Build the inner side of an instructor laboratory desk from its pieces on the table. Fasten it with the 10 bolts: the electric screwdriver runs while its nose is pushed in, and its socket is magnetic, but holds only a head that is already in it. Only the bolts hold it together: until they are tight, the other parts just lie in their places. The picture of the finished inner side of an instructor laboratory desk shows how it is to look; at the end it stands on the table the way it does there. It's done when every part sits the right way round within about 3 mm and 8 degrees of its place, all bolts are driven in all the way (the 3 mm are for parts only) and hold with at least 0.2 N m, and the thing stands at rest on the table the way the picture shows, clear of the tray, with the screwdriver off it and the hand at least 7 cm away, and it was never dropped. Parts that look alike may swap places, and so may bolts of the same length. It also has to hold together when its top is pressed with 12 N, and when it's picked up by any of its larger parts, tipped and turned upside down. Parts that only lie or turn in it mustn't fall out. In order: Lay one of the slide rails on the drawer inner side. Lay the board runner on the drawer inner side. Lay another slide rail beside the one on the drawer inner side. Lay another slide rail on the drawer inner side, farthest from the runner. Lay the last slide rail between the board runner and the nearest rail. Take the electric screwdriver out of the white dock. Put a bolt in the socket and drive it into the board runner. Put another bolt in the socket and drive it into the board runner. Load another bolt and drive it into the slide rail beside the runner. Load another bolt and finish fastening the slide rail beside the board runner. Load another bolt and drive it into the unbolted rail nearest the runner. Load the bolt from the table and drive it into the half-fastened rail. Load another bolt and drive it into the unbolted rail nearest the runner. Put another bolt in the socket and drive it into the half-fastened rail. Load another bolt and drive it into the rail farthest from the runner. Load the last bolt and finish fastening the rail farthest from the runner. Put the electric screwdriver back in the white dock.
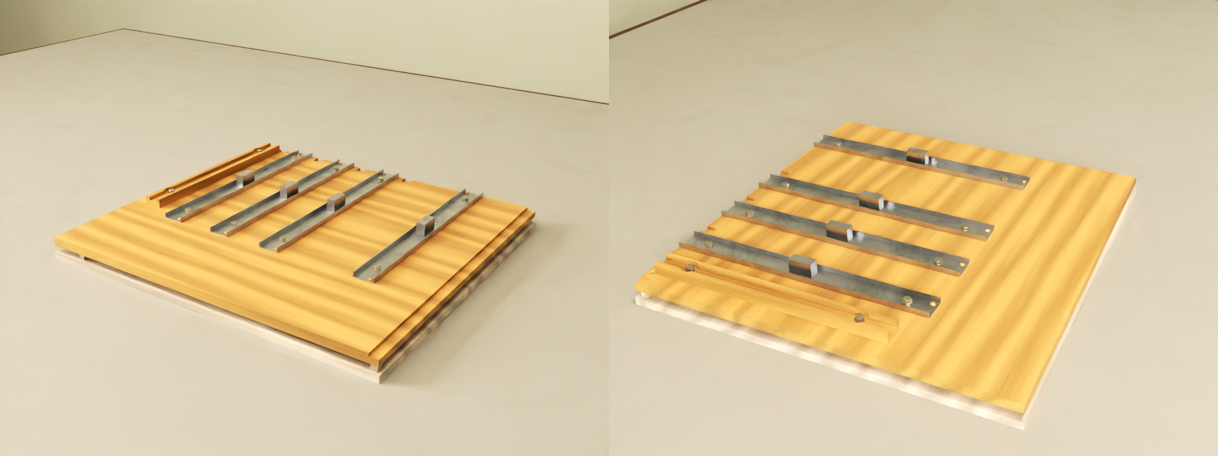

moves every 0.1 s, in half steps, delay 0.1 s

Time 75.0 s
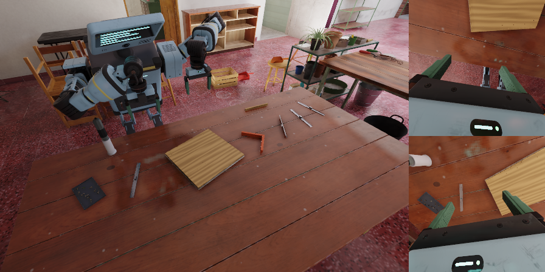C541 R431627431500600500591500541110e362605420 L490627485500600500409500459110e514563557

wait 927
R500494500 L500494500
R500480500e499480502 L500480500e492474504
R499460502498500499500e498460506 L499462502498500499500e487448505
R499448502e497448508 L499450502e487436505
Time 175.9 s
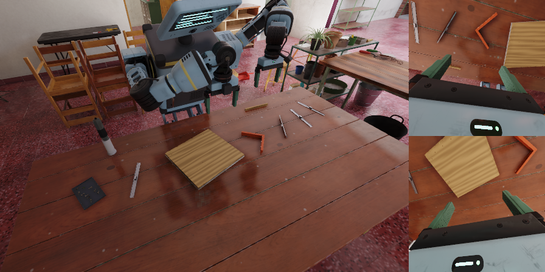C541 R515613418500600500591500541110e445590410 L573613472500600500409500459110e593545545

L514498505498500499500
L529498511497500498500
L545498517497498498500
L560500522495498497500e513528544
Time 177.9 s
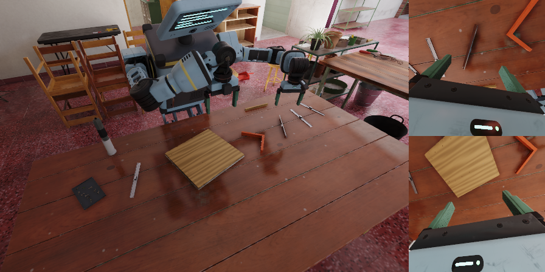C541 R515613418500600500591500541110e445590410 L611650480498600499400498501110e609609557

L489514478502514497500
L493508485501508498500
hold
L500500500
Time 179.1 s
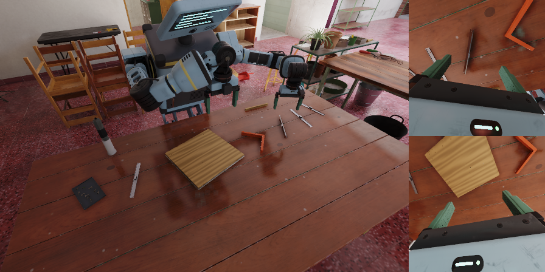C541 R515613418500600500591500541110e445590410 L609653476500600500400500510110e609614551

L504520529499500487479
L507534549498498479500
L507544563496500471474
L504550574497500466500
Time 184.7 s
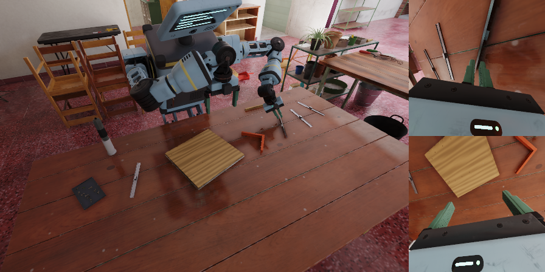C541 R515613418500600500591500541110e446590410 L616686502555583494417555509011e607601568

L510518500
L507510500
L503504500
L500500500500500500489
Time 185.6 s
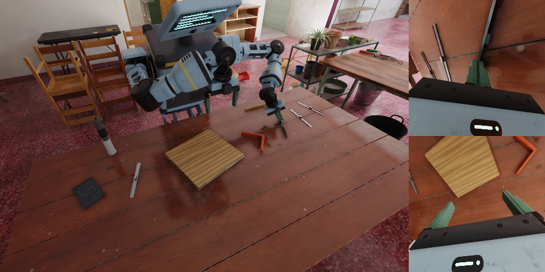C541 R515613418500600500591500541110e446590410 L619690501555583494417555509003e607604567

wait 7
L500496500
L500486500
L500470500
L499452502
L499442502
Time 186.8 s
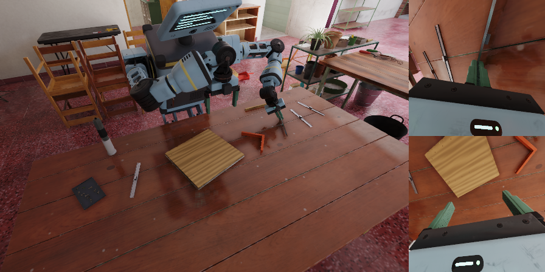C541 R515613418500600500591500541110e446590410 L619687501555583494417555509003e607601568

L499444502e498450503
L500452500
L500466500
L500480497
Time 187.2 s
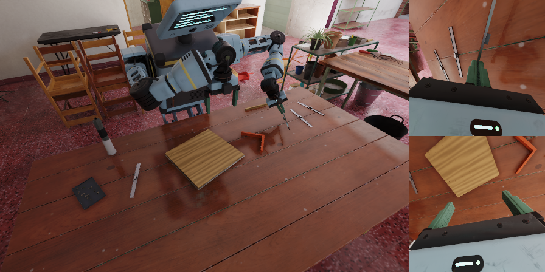C541 R515612418500600500591500541110e445589410 L619675501555583494417555509003e606591569

hold
hold
hold
hold
hold
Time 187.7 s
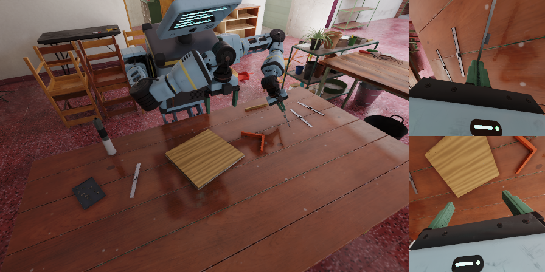C541 R515613418500600500591500541110e445589410 L618672501555583494417555509003e606589569

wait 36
R503502500501498498500
R507502500501498496500
R509504501500496493500
R513506502501494491500
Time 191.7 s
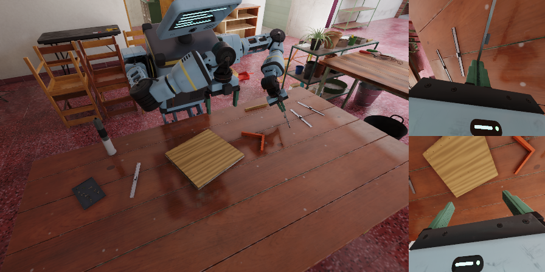C541 R516613418502600500591498542110e445590410 L618672501555583494417555509003e606589569

R518508503501492491500
R522508503501492488500
R527508504501490484500e493506495
R529508503501488481500
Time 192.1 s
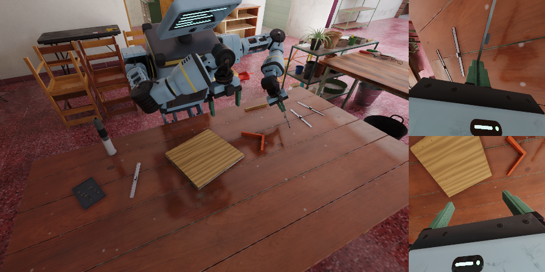C541 R520615419510599501588490547110e445592410 L619672501555583494417555509003e606589569

R531506505502486480500
R535504505502486477500e492510497
R540508506500484476500
R541504507498482472500e491514496
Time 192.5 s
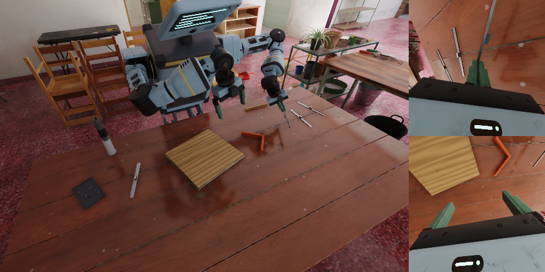C541 R528616420526596504579476556110e444594409 L618672501555583494417555509003e606589569

R543502508499482470500
R543498508497480469500e489516495
R546494508494480467500
R548490509494480464500e488520496
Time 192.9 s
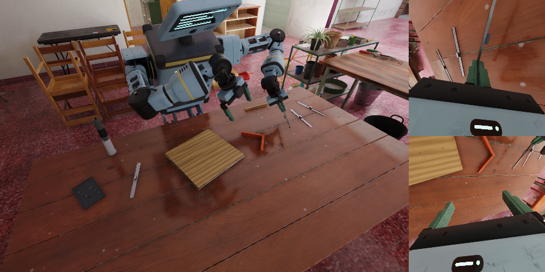C541 R537617421546588508563461568110e442598408 L618672501555583494417555509003e606589569

R546486511493478461500e485518497
R544482511490478459500
R542476513488480458500e485526497
R540470513488480455500e485522497
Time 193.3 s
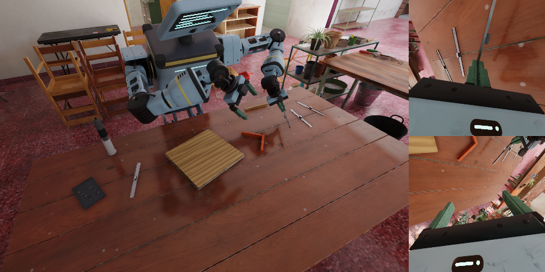C541 R548613424569572512537451579110e440602408 L618672501555583494417555509003e606589569

R537466514486480454500e482524497
R530460513483480451500e484526499
R525456513481482450500e484526499
R521448512478486448500e484524499
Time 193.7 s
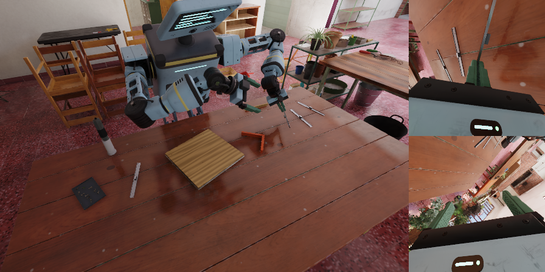C541 R555605427588545517507454589110e436607407 L618672501555583494417555509003e606589569

R516446509471492448500e484520499
R511446505464496450500e484508499
R506454502460500460500e488494496
R506466499462504471500e493482495
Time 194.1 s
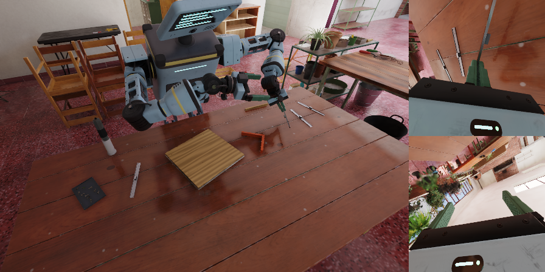C541 R559593428598514515488478597110e433611407 L618672501555583494417555509003e606589569

R506474499463506479500e496476495
R506474502465506483500e498470496
R504478505467504484500e498470496
R501478513464500485500e497470498
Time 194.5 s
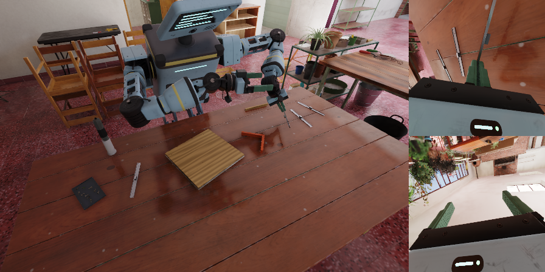C541 R560587429600502509491508599110e432605406 L618672501555583494417555509003e606589569

R499476519464496485500e497472498
R496470527465490480500e498476499
R492472536466484479500e498484499
R486468548466476476500
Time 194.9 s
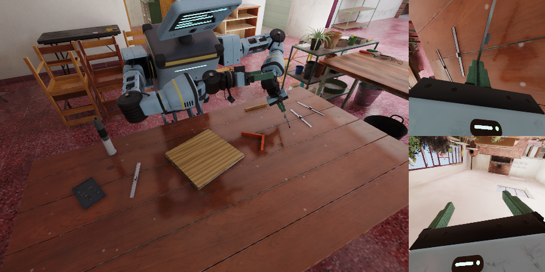C541 R559581434598491515489536593110e432600405 L618672501555583494417555509003e606589569

R480472557464470475500
R474478562463464476500e500504500
R466494562461460482500e500508500
R461512558462462488500
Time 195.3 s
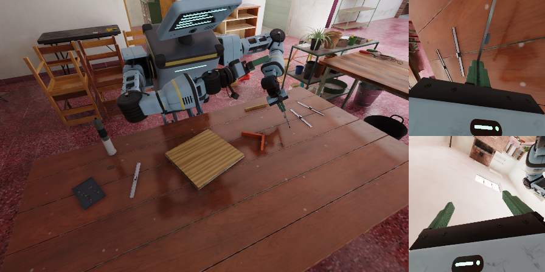C541 R554576447589483542477563574110e431599405 L618672501555583494417555509003e606589569

R461528548461464492500e500518500
R462540540458466497500e502518501
R465554529457470502500e503514502
R465560519457472506500e503508502
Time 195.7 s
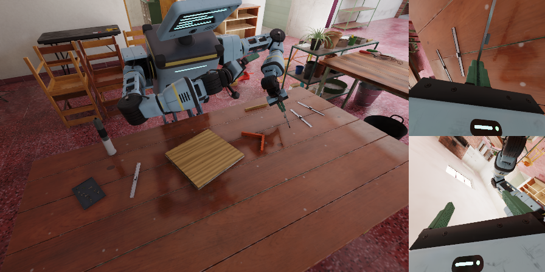C541 R546583457574497568464582544110e431602405 L618672501555583494417555509003e606589569

R467568509456476513500e504502501
R471570499456478518500e507494500
R474568492453482521500e510484502
R474564482454484524500e510474502
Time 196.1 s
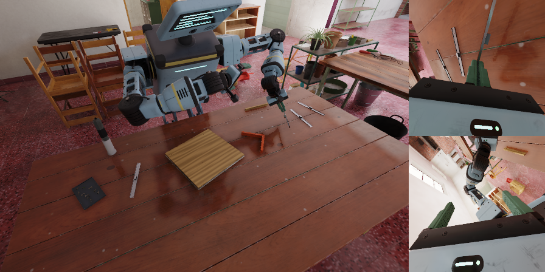C541 R539598458559528575450586507110e432603406 L618672501555583494417555509003e606589569

R475558470454488527500e513466502
R475554463456492528500e513466502
R474542457458494529500e514460505
R473536452458496529500e515460506
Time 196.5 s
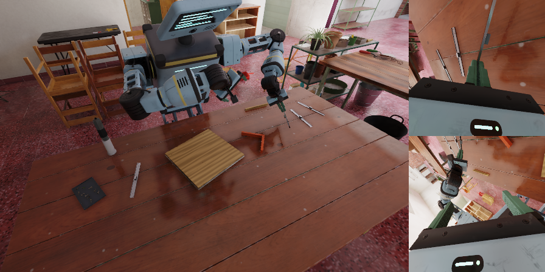C541 R533610451544563564434571475110e435597406 L618672501555583494417555509003e606589569

R473528447459500527500e514462505
R473522444463502528500
R473512444464504526500e511466508
R473504447467506523500
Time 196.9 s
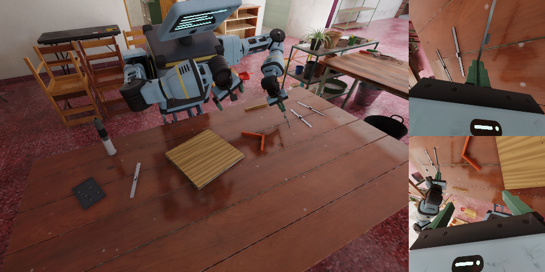C541 R527616439528587542421545458110e437588407 L619672501555583494417555509003e606589569

R474502450470506523500e510474507
R474500453472506522500
R477492457475506519500e507478507
R479488461477508516500
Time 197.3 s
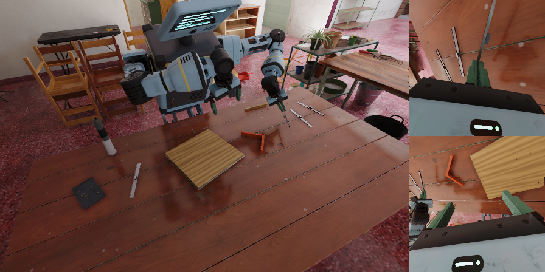C541 R522616428514597520414521454110e439582409 L618672501555583494417555509003e606589569

R480492466481508513500e504484505
R482494470484506513500
R486490475486504510500
R488492482489504509500e503492502
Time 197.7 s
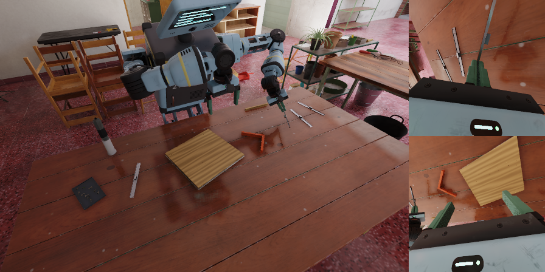C541 R517614421504600506410506457110e440578410 L619672501555583494417555509003e606589569

R492492487491504506500
R496496492495502504500 L500498500
R496494495
hold
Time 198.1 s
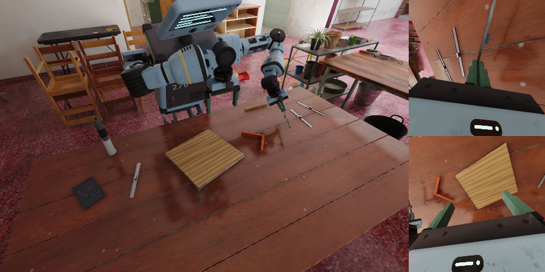C541 R516613418500600500409500459110e441576411 L618672501555583494417555509003e606589569

hold
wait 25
R502502501500500500493 L498500499
R504506501503500492500 L490496493498498503500
R510512500507502483485 L477490484496496509500
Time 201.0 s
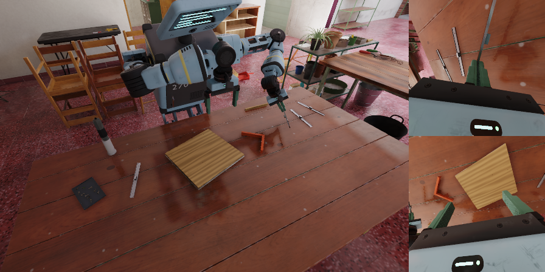C541 R516613418500600500409500459107e441576411 L618672501555583494417555509003e606589569

R514516498510502475500 L457484470492494519500
R516520499513500470489 L437480458490494525500
R517520500515498469500 L424474449488492528500
R517522500515500469489 L417470444487490532500
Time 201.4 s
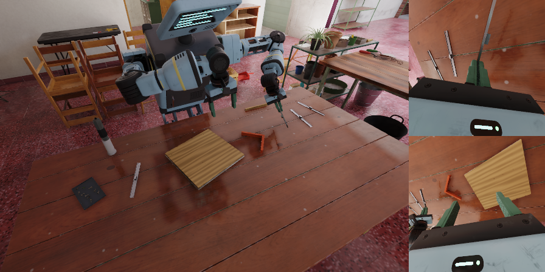C541 R518616418518598507410519460080e435582407 L609669495544589491411545503003e606593568

R517520500515500469500 L416468446489488534500
R518520498515500469489 L416468446490488535500
R518520498516500467500 L413466446491488533500
R517520500516500467489 L412466448491488533500e501576435
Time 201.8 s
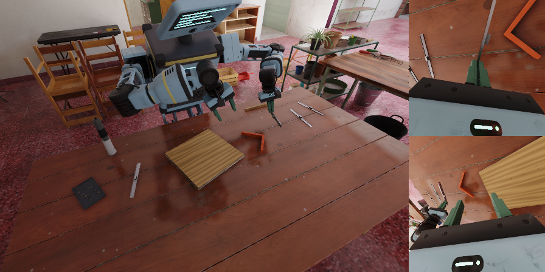C541 R522620418540590518418544463058e426593405 L591662483522597486403521492003e608609562

R518518498513500468500 L415466448493490534500
R518518498513500468489 L417466447495490535500
R517518500515500469500 L417466447495488535500
R516520499515500469494 L415468448495488535500e490526427
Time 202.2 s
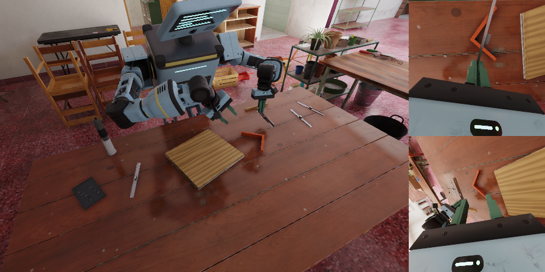C541 R526624418561575527432566469036e419606404 L572654471498598482402495483003e607625546

R514514498512500472500 L416466446498488535500
R510510497509500480500 L416464446498490535500
R506506499505500489500 L416464446499490536500
L417464447499490536500
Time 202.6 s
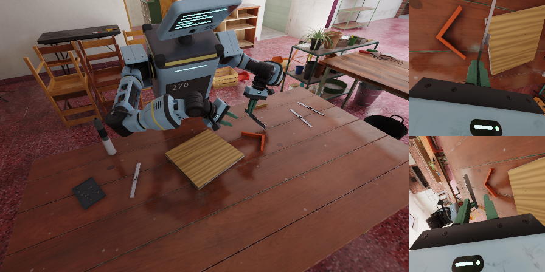C541 R529628417574559533446581476030e415617406 L553647460474594479408469475003e604632528

R500500500 L423466453500490532500
L428468460501492530500
L446476469501494523500
L465486480500496514500
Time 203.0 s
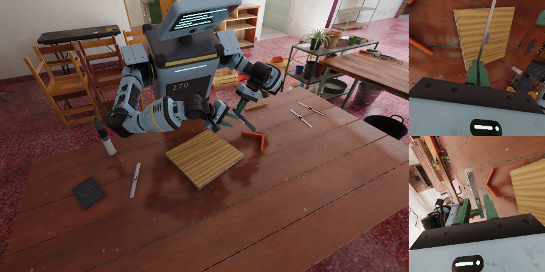C541 R530628417575557533448582476030e415618406 L536639449453585477421448468003e597637513

L484492491500498507500
L495498497
hold
L500500500
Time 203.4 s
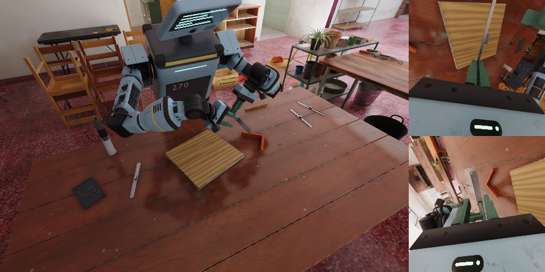C541 R530628417575557533448582476030e415618406 L531637447447582477425443466003e595638510

hold
hold
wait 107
R501502506500500500503
R501506516
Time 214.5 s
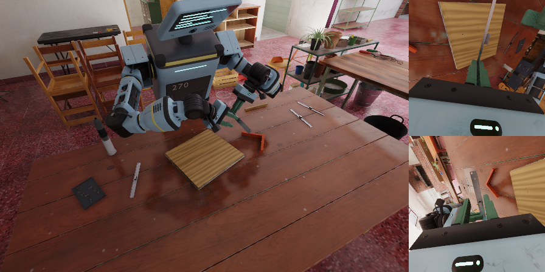C541 R530628417575557533448582476030e415618406 L531637447448582477425443466003e595638510

R503512531500500500492
R506518548500502500500
R508520555500502500490
R510520549
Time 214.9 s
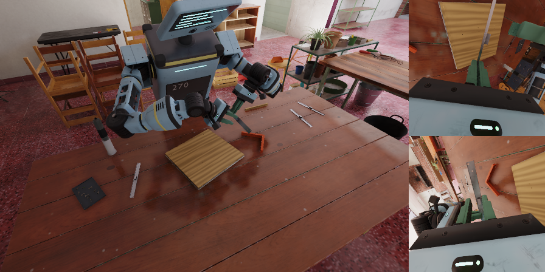C541 R531631425575557533448582477022e414620407 L531637447448582477425443466003e595638510

R514518536
R516518523
R518516513
R515512506
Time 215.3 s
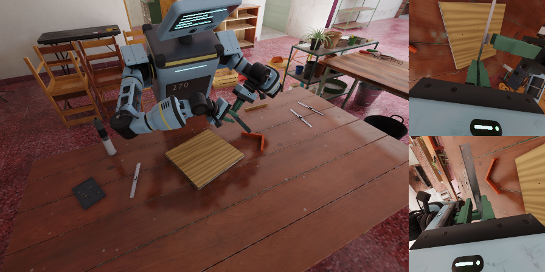C541 R534635432575557533448582477023e417622407 L531637447448582477425443466003e595638510

R511508505
hold
R500502500500500500478
hold
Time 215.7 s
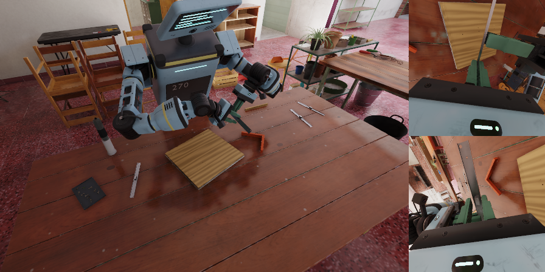C541 R536637433575557533448582477023e419623408 L531637447448582477425443466003e595638510

hold
hold
hold
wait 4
Re507536515
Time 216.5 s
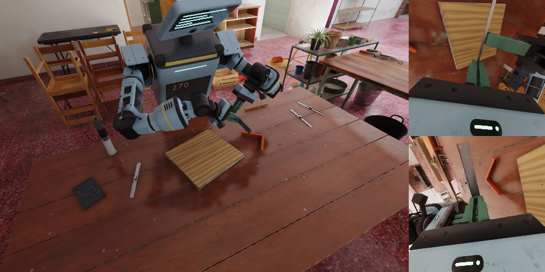C541 R536637433575557533448582477007e419623408 L531637447448582477425443466003e595638510

hold
hold
hold
L500500500500500500516
hold
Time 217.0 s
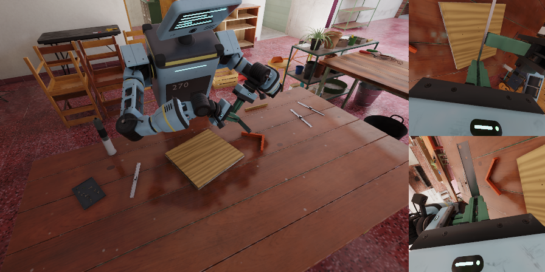C541 R536637433575557533448582477007e420627410 L531637447448582477425443466003e595638510

L501500498
hold
hold
hold
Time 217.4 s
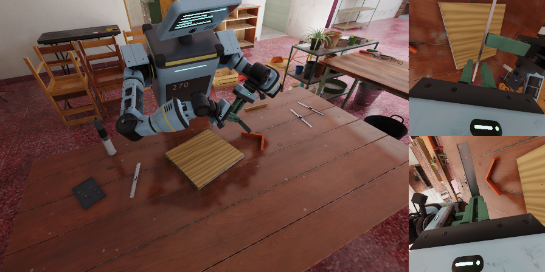C541 R536637433575557533448582477007e420627410 L531637446448582477425443466019e595638510

L503494502
L509484504
L517474507
L524464512
L528456512
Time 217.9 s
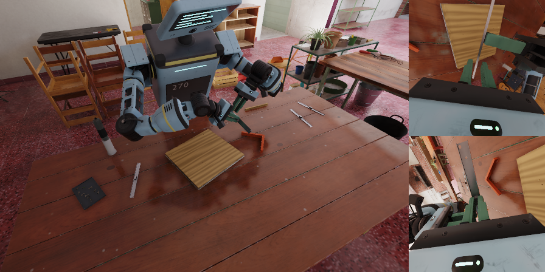C541 R536637433575557533448582477007e420627410 L533634447448582477425443466019e596636510

L528454512
L524462512e517472507
L517474507
L509486504e511482508
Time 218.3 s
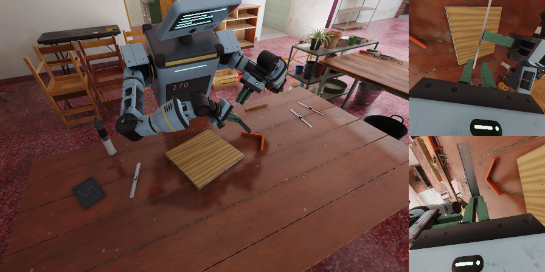C541 R536637433575557533448582477007e420627410 L539624450448582477425443466019e600630511

L503496502
hold
L500500500
hold
